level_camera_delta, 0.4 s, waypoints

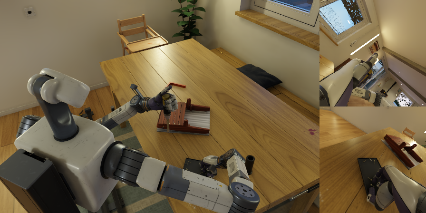R 160 1038 720, -18 98 -11, -52 0 85, 4, tips 18 33 106, 18 60 108, 6 43 74, -10 40 65, -21 39 59. L -7 622 765, 28 -24 -93, -89 30 -35, 0, tips 68 -93 80, 22 -49 87, 5 -44 82, -11 -42 78, -29 -46 75. Base. Camera 1037, -4 63 78, 100 7 0

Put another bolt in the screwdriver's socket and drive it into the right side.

R500502500500500500496t500505498i501497498m500500497r500500498l500500498 L500500500501500500500t496498500i500501497m500500495r500500497l500500499 B500500500
